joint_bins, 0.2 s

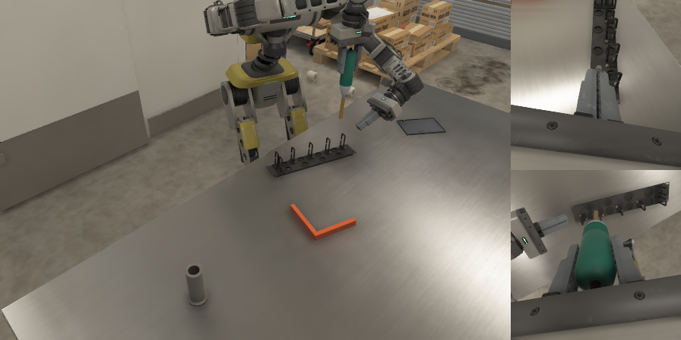R joints 111 4 -87 58 -74 104 56, 498 0 1090, 0 0 -100, 0 -100 0, 36. L joints 39 36 -36 86 -79 73 -77, 485 95 866, 2 -85 -52, -98 9 -18, 2. Torso joints 360. Base. Camera 1400 -678 1590, -72 32 -62, 40 92 0

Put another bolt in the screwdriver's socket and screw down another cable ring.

128 128 128 128 128 128 128 60 128 106 130 112 140 118 138 0 128 128 128 128
